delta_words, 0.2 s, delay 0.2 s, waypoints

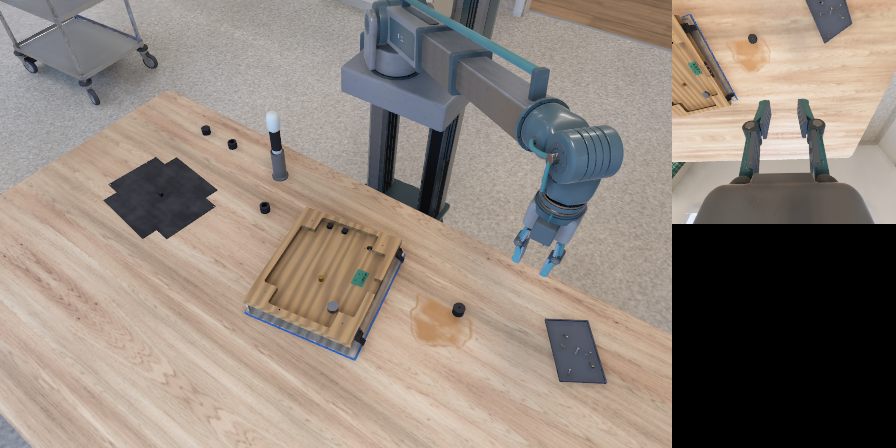R 312 673 499, 0 100 0, 80 0 -60, 35. Base. Camera 1032, -1 76 65, 100 2 0

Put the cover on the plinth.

R left 90 down 30 away 50 ccw 1 close 1
